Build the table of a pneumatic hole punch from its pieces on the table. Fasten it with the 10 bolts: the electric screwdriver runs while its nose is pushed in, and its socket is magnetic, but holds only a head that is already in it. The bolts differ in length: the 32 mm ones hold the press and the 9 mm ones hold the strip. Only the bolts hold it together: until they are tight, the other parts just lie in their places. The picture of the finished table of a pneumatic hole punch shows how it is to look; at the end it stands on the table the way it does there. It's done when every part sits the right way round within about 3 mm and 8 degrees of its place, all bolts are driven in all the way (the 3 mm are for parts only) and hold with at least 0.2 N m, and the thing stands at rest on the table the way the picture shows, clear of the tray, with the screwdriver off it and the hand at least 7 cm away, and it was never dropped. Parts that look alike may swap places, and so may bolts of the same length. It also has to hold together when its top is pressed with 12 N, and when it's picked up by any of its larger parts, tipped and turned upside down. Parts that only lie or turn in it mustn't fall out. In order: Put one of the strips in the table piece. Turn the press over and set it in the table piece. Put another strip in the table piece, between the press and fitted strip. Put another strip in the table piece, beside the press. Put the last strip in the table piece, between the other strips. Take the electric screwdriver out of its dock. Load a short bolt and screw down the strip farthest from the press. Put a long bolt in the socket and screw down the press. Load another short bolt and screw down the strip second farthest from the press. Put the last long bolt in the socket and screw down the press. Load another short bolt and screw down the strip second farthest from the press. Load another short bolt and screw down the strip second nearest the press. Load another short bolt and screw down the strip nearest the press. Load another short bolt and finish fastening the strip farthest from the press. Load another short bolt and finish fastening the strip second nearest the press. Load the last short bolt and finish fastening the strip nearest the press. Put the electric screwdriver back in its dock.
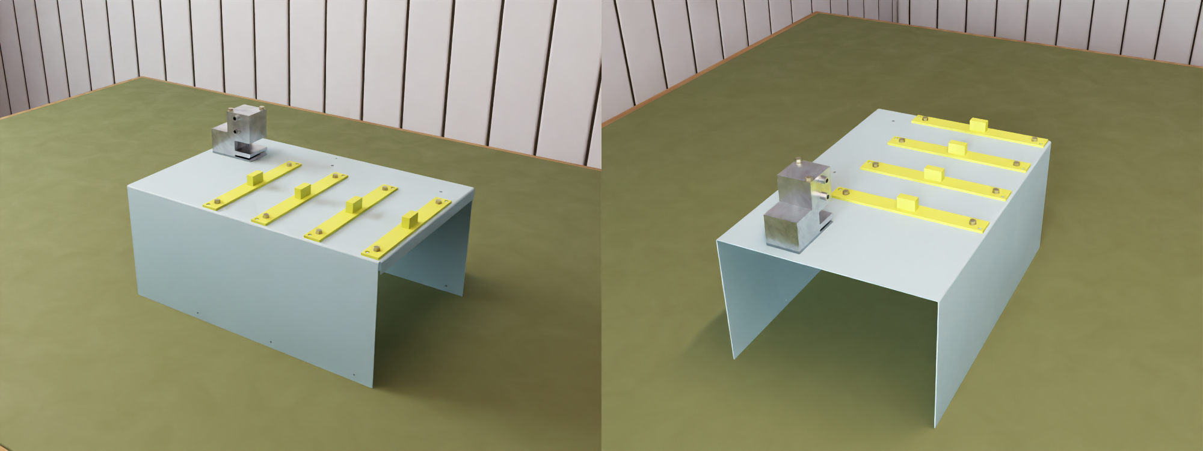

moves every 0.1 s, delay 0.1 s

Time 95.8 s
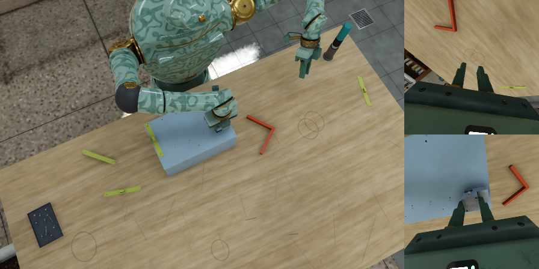C572 R515798360499600499590501544032e444727357 L598790410505587452562535571026e606764504

hold
hold
hold
hold
hold
hold
hold
hold
hold
hold
R500500500
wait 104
R500500500500500500514 L501500500
R500500500500500500506 L505502500501498499500
R500500501500500500509 L512506501502496499500
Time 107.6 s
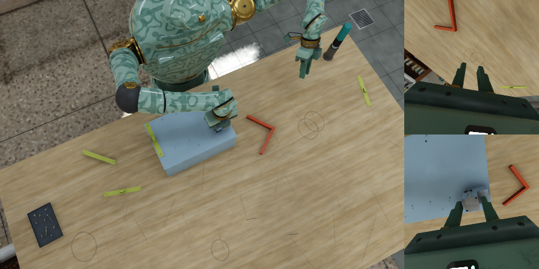C572 R515798360499600499590501544046e444727357 L598791409506587452561535571026e606764504

R499499501 L522511503503493499500
R499497501 L532515504505490498500
R499495501 L540518504506488497500
R499491500 L545520505507486497503
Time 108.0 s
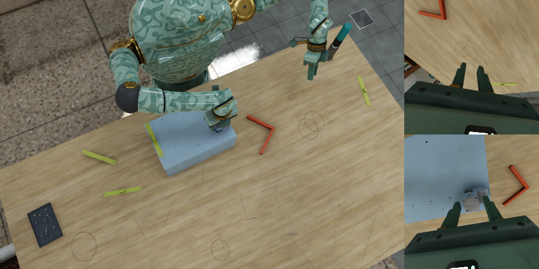C572 R515797360499600499590501544052e444727357 L609796410513590458553529579026e607764504

R499485500 L548520507507485496500
R496479499499500499500 L548519507507485495505
R488475496498500498500 L547518507506485495500
R479474493498500497500 L546518506506485494506
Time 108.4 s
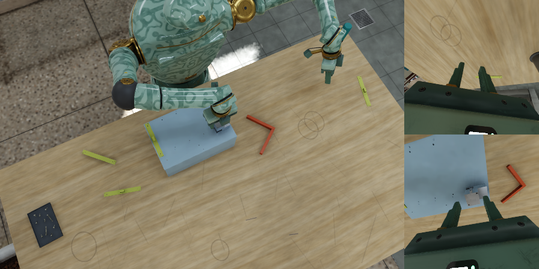C572 R513789359501600498590500544052e440723358 L633806413526593474533517593034e609768498

R472473491497500497500e465493500 L547519506506484494500
R468473489496500497500e460499497 L548520505505484493504
R465473488495500496500 L549522503505485493500
R462474488495500495500e454505499 L549521502505485493500
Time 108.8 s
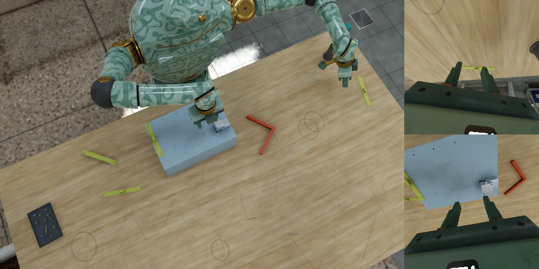C572 R502779355506600493590498544052e428721358 L651814415537592487515508599044e611773493

R459477488495500495500 L548518503504485492500
R456481487495500496500e451511504 L546517504504486491500
R456487487495500496500 L540518504503487492500e501512476
R456493485495500496500e453524504 L533519503502489493500
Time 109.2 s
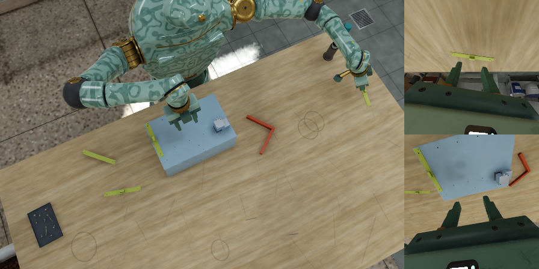C572 R484769350514598485589494545052e406724359 L671823417547588502494501600044e612782481

R454498484494500495500 L523518502501493494500
R454505483494500495500 L514517500501496496500
R456511483495500496500 L506511500
R459518484495500496500 L501507500
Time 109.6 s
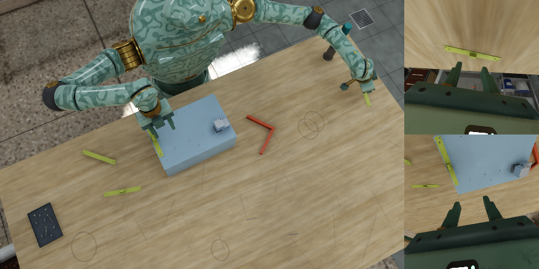C572 R462771342523595476588490546052e381740363 L680831417552585509484499599044e612786473

R462523485495500496500
R464525486495500496500 L499500500
R464526487495500496500
R465525488495501496500
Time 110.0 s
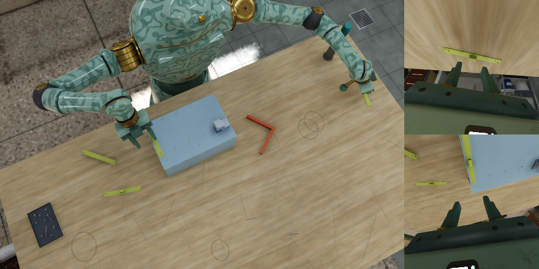C572 R448780336529591470587488547052e369753369 L680832417552585509484499599044e612787474

R468523491496501497500
R473519493497500498500
R482513496498500498500
R490508498
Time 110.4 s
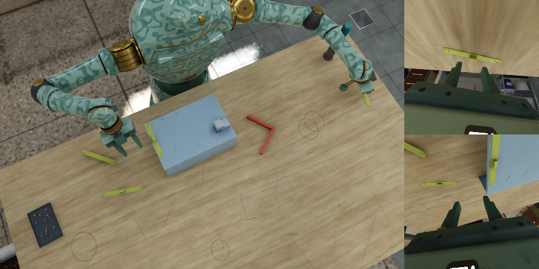C572 R436789332533588465587486547052e358768381 L680832417552585509484500599044e612787474

R495503500
hold
R500499500
hold
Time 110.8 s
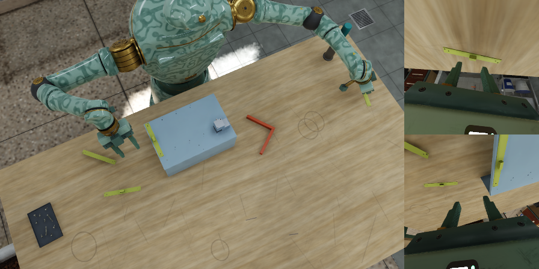C572 R434790332533588465587486547052e356770384 L680832417552585509484500599044e612787474

hold
hold
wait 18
L500500501500499500496
L501501501
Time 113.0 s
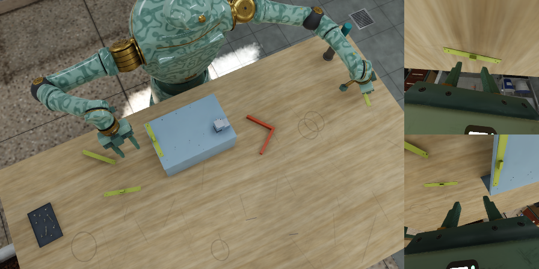C572 R434790332533588465587486547052e357770384 L680832417552585509484500599043e612787474

L502502500500500500492
L503505500
L504508501
L504510501
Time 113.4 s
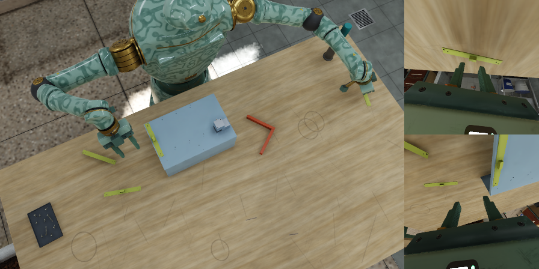C572 R434790332533588465587486547052e357770384 L681834418552585509484499599032e612787473

L503510500
L501509500
L500507501
L500505501
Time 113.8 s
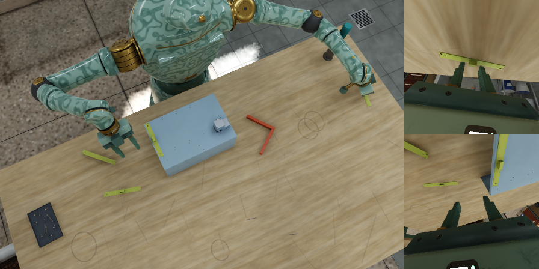C572 R434790332533588465587486547052e357770384 L682838418552585509484499599032e612789472

L500504500
hold
L500500500
L500499500500500500468
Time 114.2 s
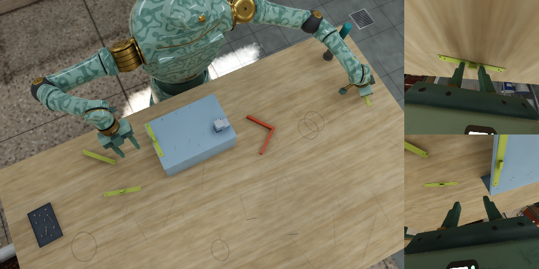C572 R434790332533588465587486547052e357770384 L682839418552585509484499599032e612789471

hold
hold
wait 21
L500499501
L500496501
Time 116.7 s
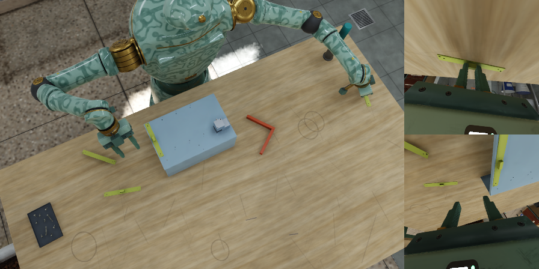C572 R434790332533588465587486547052e357770384 L682839417552585509484499599017e612789471

L499492500499499500500
L495484499498498500500
L490476498498496501500
L482470497496492502500
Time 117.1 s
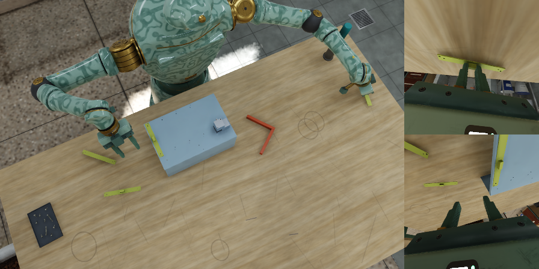C572 R434790332533588465587486547052e357770384 L681835417552585509482501598017e612787473

L476467496493489503500
L471465495491487504500
L469464494491486505500
L467464491491485505500
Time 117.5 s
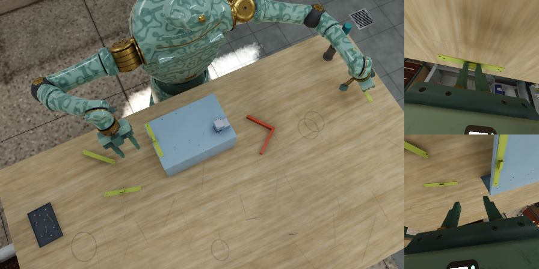C572 R434790332533588465587486547052e357770384 L670820415547588507466511593017e613783475

L466465489491484505500
L464465490491484505500
L463465492491484505500
L462465492492483506500
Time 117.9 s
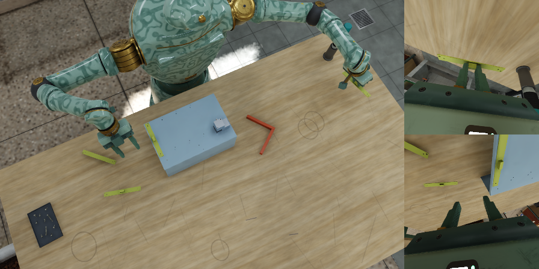C572 R434790332533588465587486547052e357770384 L655805411541591505445521581017e613778474

L461466490492482506500
L461466488492482506500e500470492
L461465488492483506500e499464494
L459464491492482506500e498461496
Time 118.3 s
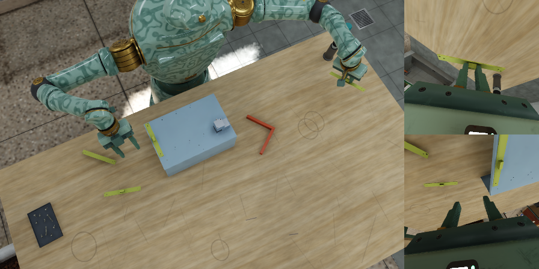C572 R434790332533588465587486547052e357770384 L641792407534594503427524563017e614770471

L458466491493481507500e496461496
Re500502501 L458467490493481507500e493459495
L457468490493481507500e490458495
L458471490494480508500
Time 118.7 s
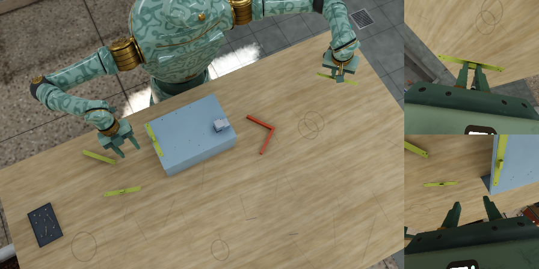C572 R434790332533588465587486547052e356769384 L623778402525597500411523538017e612753469

L458471489494480508500
L456476489494479508500
L454482488494478508500
L451490485495476509500
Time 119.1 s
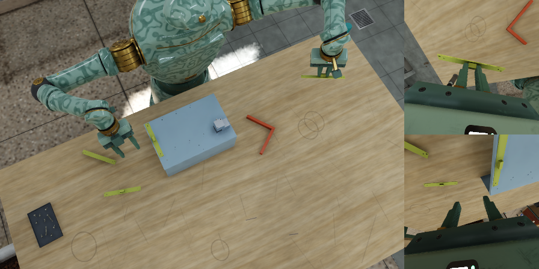C572 R434790332533588465587486547052e357770384 L605766398516599497402516508017e607739466

L448495484495475510500
L447498485496475510500e487478491
L449500487496476510500
L449501486497476511500e492491486
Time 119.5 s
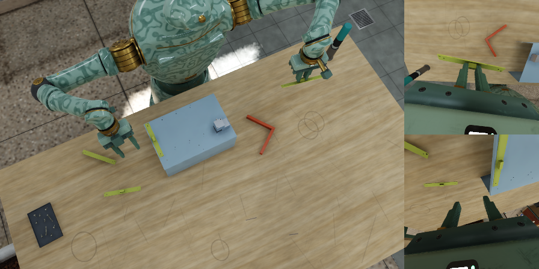C572 R434790332533588465587486547052e357770384 L581764391503600493406501467017e601728460

L450504485498476511500e496501479
L451506485499476511500
L451508487499476511500e495502479
L451513487499477511500
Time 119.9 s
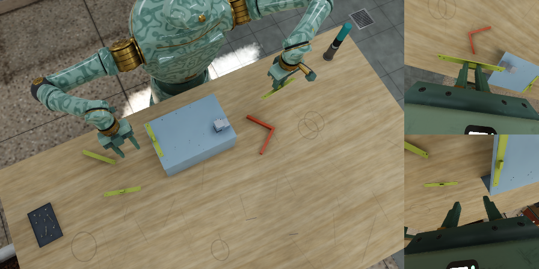C572 R434791332533588465587486547052e357770384 L563765385493599491422489439017e598727454

L451519486500478511500e494504477
L452521486501478511500
L452521487502478511500
L452521487502478512500
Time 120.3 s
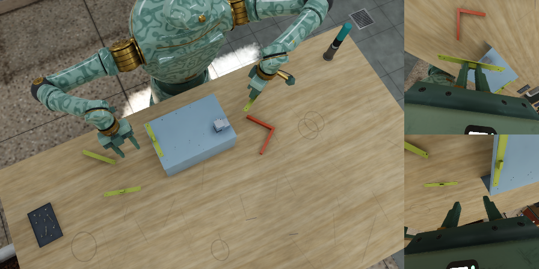C572 R434790332533588465587486547052e357770384 L539774378481597487453479414017e594727441

L452521486502478512500
L451520487503478512500
L449519488504479512500e477492476
L449517488505479512500
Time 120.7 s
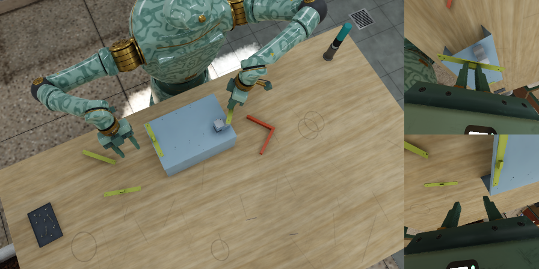C572 R434790332533588465587486547052e357770384 L521782373472595484482478404017e588726433

L449515488505478513500
L450515488506478513500
L454513488506479513500e468493482
L458513490506481512500e463486488
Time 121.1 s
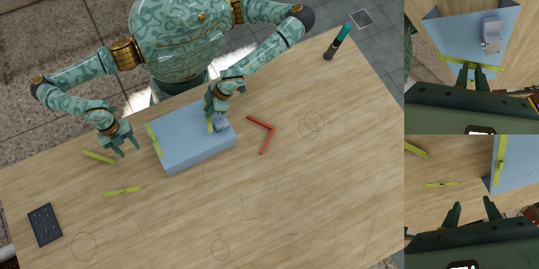C572 R434791332533588465587486547052e356769384 L500789368461590481517487402017e576723423

L464514491505484510500
L473514493503488507500
L483514495502493505500
L492511498500497503500
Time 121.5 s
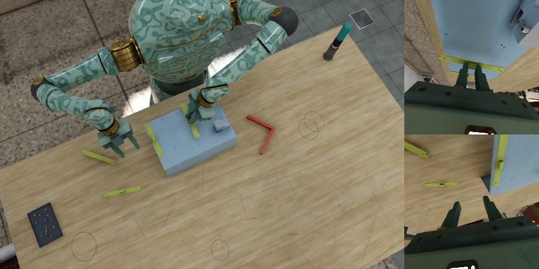C572 R434790332533588465587486547052e357770384 L485796364454586478541499409017e561719418

L498507500500499501500
L500503501
hold
hold
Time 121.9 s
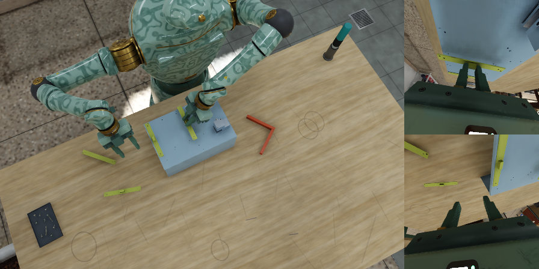C572 R434790332533588465587486547052e357770384 L483799364452585477544501410017e559719416

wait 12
L499500500
L498501500
L496503499
L493505498
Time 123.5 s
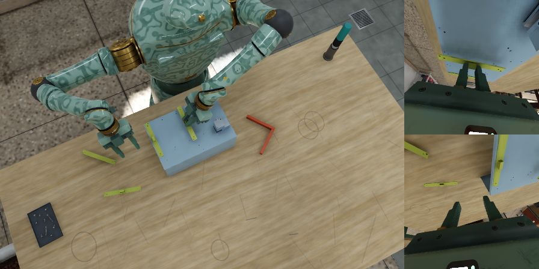C572 R434790332533588465587486547052e357770384 L482800364452585477544500410017e558719416

L492507497
L491509496499500501500
L493508497
L497506499
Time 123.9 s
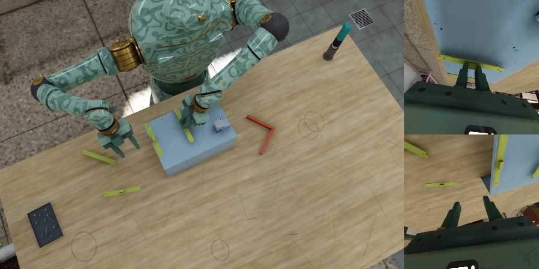C572 R434790332533588465587486547052e357770384 L479803362452585477543500410017e555721413

L499505501
L500504501
L500502500
L500502500
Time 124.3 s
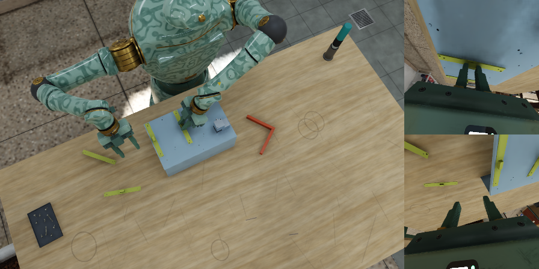C572 R434790332533588465587486547052e357770384 L478805362452584477544500410017e554721412

hold
hold
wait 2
L500501500
L500500501
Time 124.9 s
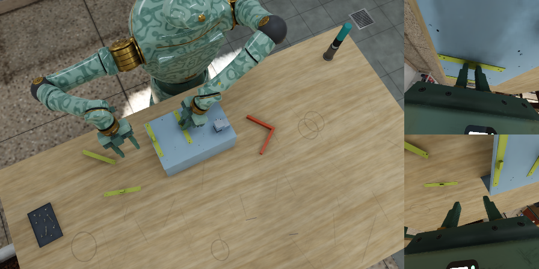C572 R434790332533588465587486547052e357770384 L478806362452584477544501410017e554722412

L499500501
hold
L498500500
L498500499500500500500
L499500499
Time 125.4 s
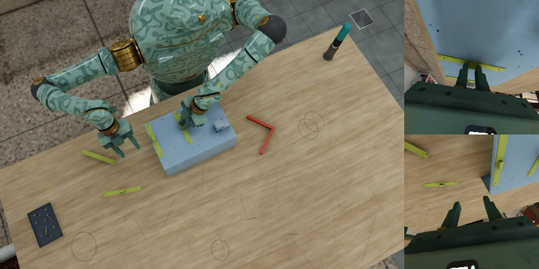C572 R434790332533588465587486547052e357770384 L478806362452585477544500410017e553721412

hold
hold
L499501500
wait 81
R497503501500498501500
R492508501500496503500
R485514501501493506500
